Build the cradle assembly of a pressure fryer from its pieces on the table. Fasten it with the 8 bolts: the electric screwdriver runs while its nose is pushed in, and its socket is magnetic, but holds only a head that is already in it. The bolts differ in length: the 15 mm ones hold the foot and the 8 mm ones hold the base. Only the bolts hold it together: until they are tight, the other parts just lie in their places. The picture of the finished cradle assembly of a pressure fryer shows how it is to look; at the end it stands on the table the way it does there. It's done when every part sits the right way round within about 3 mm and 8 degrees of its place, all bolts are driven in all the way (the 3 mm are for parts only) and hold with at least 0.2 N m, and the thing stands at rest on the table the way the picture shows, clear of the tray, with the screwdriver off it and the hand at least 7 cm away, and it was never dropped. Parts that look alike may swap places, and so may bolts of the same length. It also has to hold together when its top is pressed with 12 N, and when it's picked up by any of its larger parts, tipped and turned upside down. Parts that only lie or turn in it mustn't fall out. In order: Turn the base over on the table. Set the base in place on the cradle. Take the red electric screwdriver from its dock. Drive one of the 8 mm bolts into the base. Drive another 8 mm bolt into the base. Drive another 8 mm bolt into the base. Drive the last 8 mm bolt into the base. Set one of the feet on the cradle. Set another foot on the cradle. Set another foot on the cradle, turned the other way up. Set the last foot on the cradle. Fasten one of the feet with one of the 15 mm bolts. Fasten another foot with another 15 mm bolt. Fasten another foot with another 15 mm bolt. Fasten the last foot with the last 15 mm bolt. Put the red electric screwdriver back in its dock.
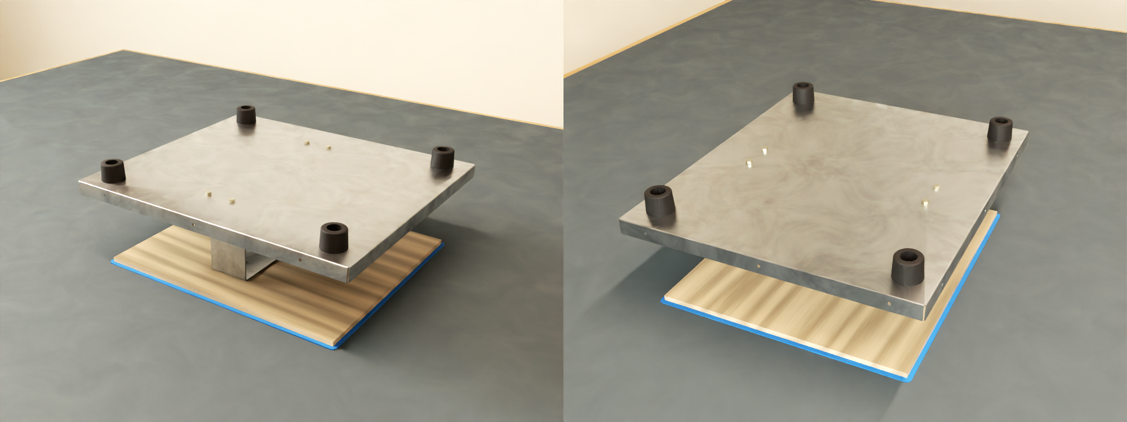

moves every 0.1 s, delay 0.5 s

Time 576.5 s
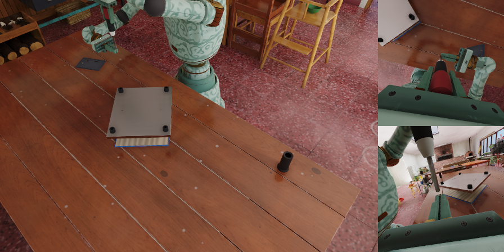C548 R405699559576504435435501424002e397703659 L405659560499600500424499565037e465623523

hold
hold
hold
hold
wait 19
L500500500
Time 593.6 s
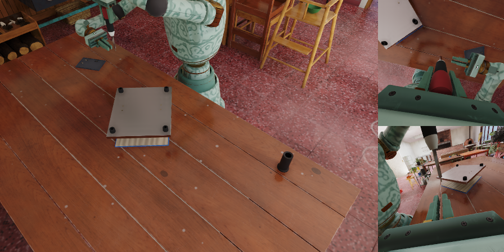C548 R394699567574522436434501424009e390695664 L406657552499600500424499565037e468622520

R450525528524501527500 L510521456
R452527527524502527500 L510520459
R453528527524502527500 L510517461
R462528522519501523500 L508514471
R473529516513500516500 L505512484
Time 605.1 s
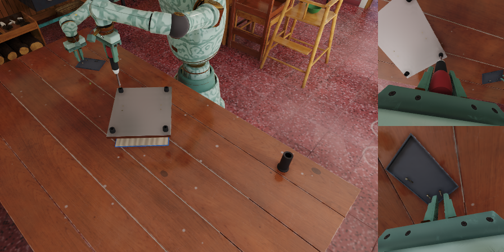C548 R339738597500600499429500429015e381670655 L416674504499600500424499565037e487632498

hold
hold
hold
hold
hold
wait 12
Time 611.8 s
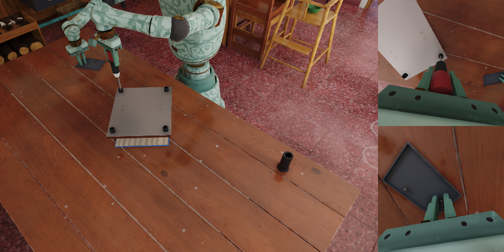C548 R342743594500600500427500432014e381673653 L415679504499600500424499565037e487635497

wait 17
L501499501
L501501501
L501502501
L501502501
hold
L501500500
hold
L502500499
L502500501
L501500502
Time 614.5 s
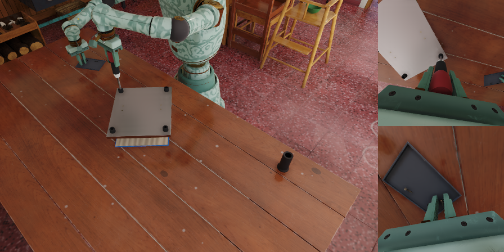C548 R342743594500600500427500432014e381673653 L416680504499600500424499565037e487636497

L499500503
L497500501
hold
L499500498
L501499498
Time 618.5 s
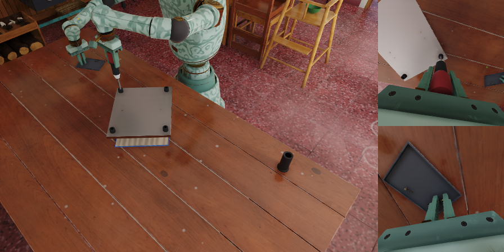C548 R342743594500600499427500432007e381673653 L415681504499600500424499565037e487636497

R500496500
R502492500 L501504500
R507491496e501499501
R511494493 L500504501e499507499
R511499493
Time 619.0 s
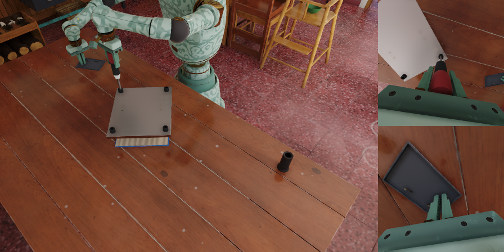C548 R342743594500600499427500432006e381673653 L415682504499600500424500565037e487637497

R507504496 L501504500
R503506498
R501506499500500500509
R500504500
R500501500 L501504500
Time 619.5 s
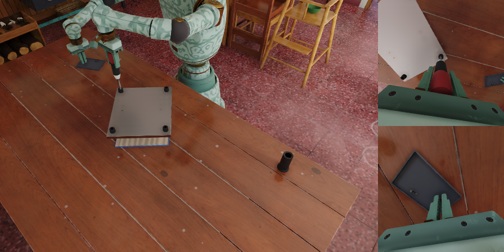C548 R345740592500600499427500432006e382673654 L415682504499600499424500565037e487637497

hold
hold
hold
L500504500
hold
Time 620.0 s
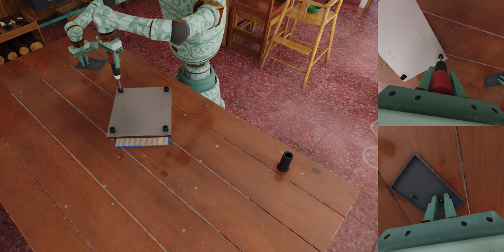C548 R346742592500600500427500432015e382674653 L416682504499600500424499565037e487638496

R500499500
R500495500
R499491500500500500497
R496489504
R493489508500500500497
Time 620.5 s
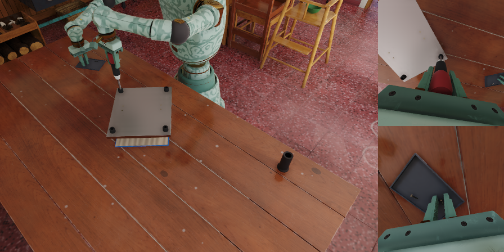C548 R346742592500600499427500432015e382674653 L416682504499600500424499565037e487638496

R492493510
R492497509 L500504500
R495499505
R498499502
L500504501
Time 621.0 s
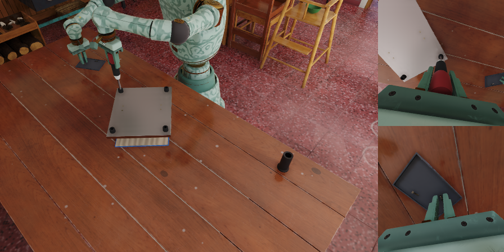C548 R344738593500600499427500432009e381672655 L416682504499600500424499565037e487638496

hold
hold
hold
hold
L500504500
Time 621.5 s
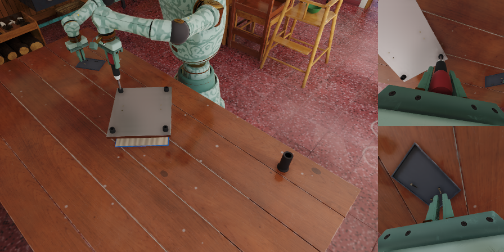C548 R342737596500600499427500432009e381671656 L415683504499600500424499565037e487638496

hold
L500505500
hold
hold
hold
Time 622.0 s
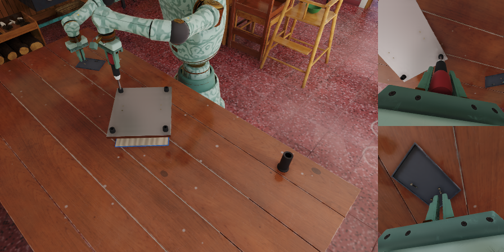C548 R342737596500600499427500432009e381671656 L415683504499600500424500565037e487638496

L501504500
hold
hold
hold
hold
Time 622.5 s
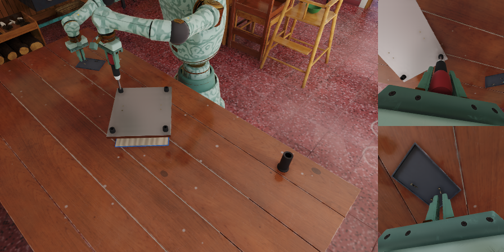C548 R342737596500600499427500432009e381671656 L415683504499600500424500565037e487638497

hold
hold
hold
hold
hold
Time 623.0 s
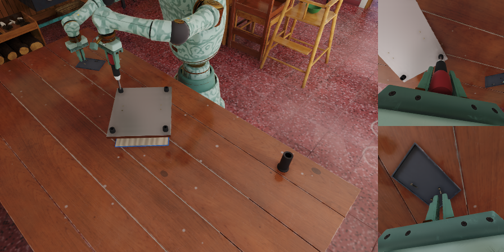C548 R342737596500600499427500432009e381671656 L415683504499600500424499565037e487639496

hold
hold
hold
hold
hold
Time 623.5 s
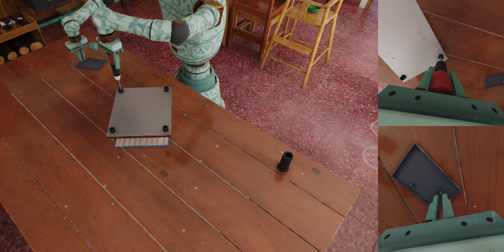C548 R342737596500600499427500432009e381671656 L415683504499600500424499565037e487639496

hold
hold
hold
hold
hold
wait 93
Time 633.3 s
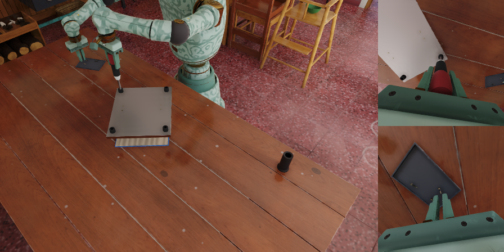C548 R342737596500600499427500432009e381671656 L415683504499600500424499565037e487639496

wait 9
R501501500 L500502500
R502503499500499500500 L501497501
R503506498500498500500 L501491501
R503507498500497500500 L501486501
R502507499 L500479503
R501506500500499500500 L499473508
R501505500 L497470515
R501504500 L496468526
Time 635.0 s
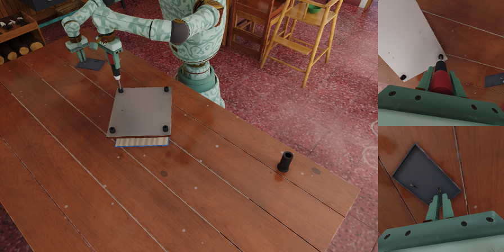C548 R342738595500600499428500431009e381672656 L415682504499600500424499565037e487638496

R500504500 L494468537
L493469545
L492474548
L492483549
L491490550
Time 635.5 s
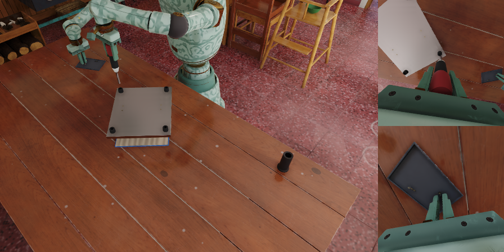C548 R343742595500600500429500429009e381673655 L415672507499600500424499565037e486632499

L492495551
L492498551
L493500549
L493501544
L494500533
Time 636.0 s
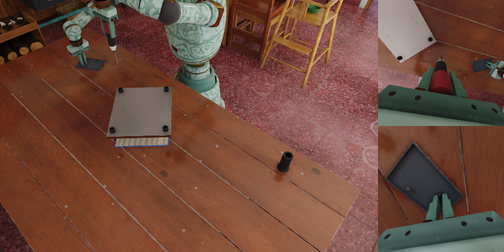C548 R343743594500600500429500429009e382674654 L411659530499600500424499565037e478623508

L496499520
L498499509
hold
hold
hold
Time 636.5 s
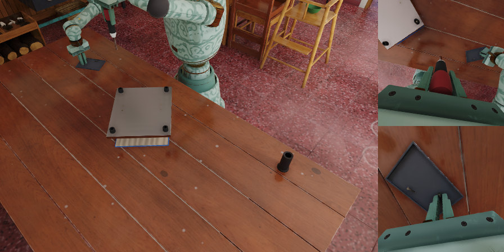C548 R343743594500600499429500429009e382674654 L407658555499600500424499565037e467622520

hold
hold
hold
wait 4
R500500502
R500500502500500500497
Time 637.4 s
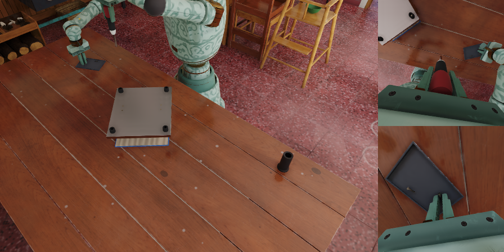C548 R343743594500600499429500429009e382674654 L406658561499600500424499565037e465623523

hold
hold
R501500501500500500497
hold
hold
R501500501500500500507
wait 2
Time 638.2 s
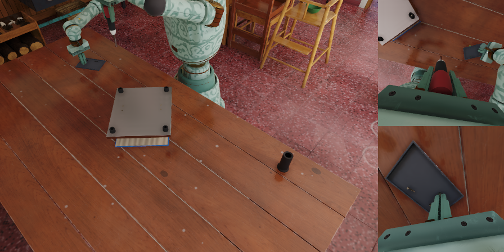C548 R343743595500600499429500429002e381674655 L406658561499600500424499565037e465623523

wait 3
R500498501
R501493501
R503486499498500498500
R509478495494500493500
R516471490489499487500
R523462485483499481500
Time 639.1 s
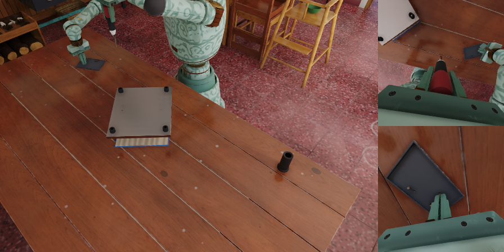C548 R343743595500600499429500429002e381674655 L405658561499600500424499565037e465623523

R527454481479498476500
R529450481478498474500
R532451480477498474500
R538456480477499474500
R544463480476499474500
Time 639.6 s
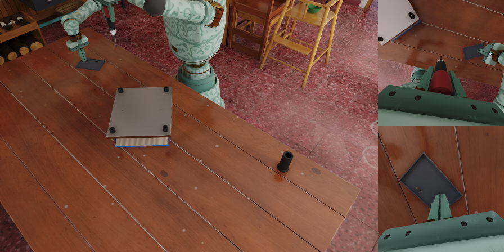C548 R346734593510599491430501429002e380671658 L405658561499600500424499565037e465623523

R549471479476499474500
R551480479476499474500e516541506
R553486477476499474500 L501498500e499503499
R552490476478500476500e525547497
R546493476483500481500
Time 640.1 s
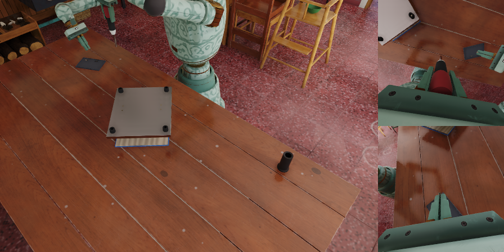C548 R362710583550575457432503426002e380671663 L405658561499600500424499565037e465623523

R539497477489500488500
R533498478494500494500
R528501481
R520501486
R512501491
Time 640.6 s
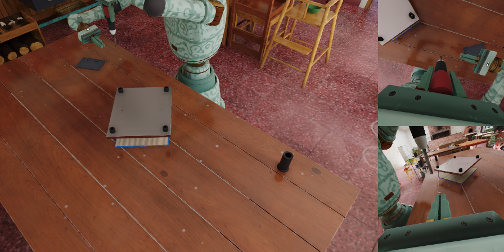C548 R391699570574520436435501424002e391695664 L406658561499600500424499565037e464624523

R506500496
hold
hold
hold
hold
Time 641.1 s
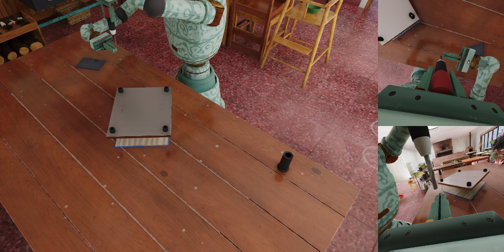C548 R404699560575509435435500424002e395701660 L406658561499600500424499565037e464624523

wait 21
L501499500
L500500499
L499501498
L498502497
L498502497
L499501499
L500500500
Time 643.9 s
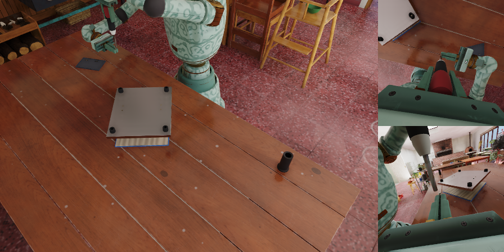C548 R405699559575509435435501424002e396701660 L405659561499600500424499565037e464624523

L501500501
L501501501
L501503501
L501504501
L501504501
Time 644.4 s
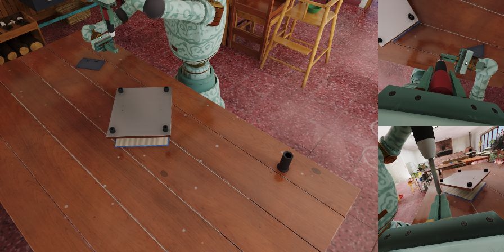C548 R405699559575509435435501424002e396701660 L404660559499600500424499565037e464625523

L501504501
R501496501499500500507 L501504500
R500496501499500499500 L501504501
R500497500499500498500
R501497500498500498500
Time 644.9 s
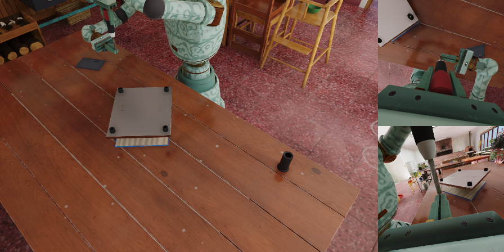C548 R405700559575510435435501424002e396701660 L404661560499600500424499565037e464625522

R502498500498500498500
R502497501498500498500
R501497500498500497500
R501498500
R501498500498499498500 L501498501
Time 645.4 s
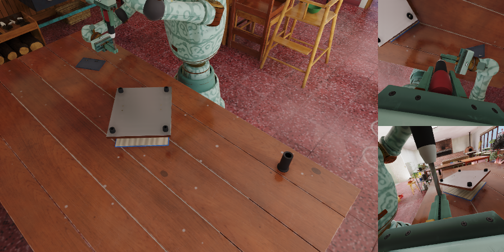C548 R405699559575509435435501424002e396701660 L404662560499600500424499565037e464626522

L501496501
hold
hold
hold
hold
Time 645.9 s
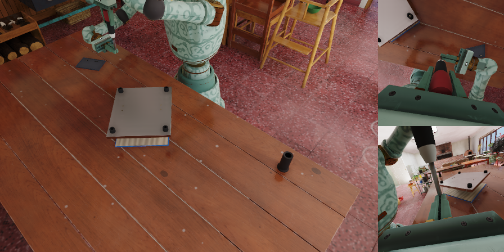C548 R405699559576504435435501424003e397703659 L404662560499600500424499565037e464626522

hold
hold
hold
hold
hold
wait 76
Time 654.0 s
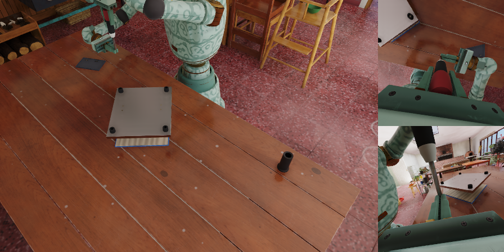C548 R405699559576504435435501424002e397703659 L404662560499600500424499565037e464626522

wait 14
R501499500500500500514
R501499500500500500507
R501499500500500500497
hold
R501500501500500500497
R501500501500500501497
hold
R500499500500500500500
L501497501
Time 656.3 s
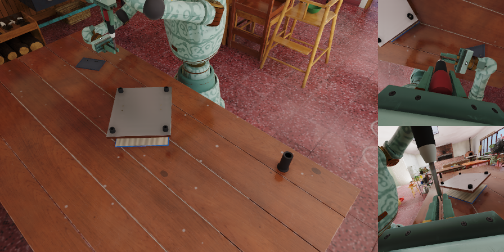C548 R405699559576504435435501424013e397703659 L404662560499600500424499565037e464626522

hold
hold
hold
R501499501500500500503
R498499503 L501495500
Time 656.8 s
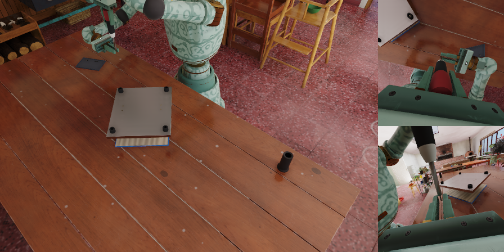C548 R405699559576504435435501424010e397702659 L404662560499600500424499565037e464626522

R493499507500500500497 L501489500
R483499515501500503500 L506487496
R473500522504500508500 L515488489
R465503526509499516500 L527492479
R459507528514499524500 L537496469
R454509529518498530500 L543497464
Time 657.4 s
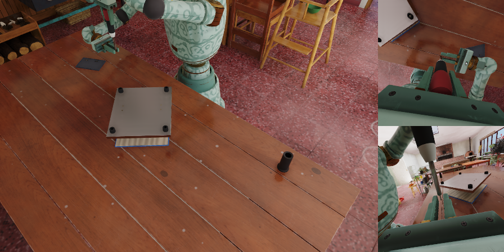C548 R405699560576504435435501424013e396702660 L404660560499600500424499565037e464624523

R452510530519497531500 L544497465
R452513532520496531500 L544497466
R454519532520496531504 L542499468
R454523532521495531500 L542503467
R453526533521494531500 L541508466
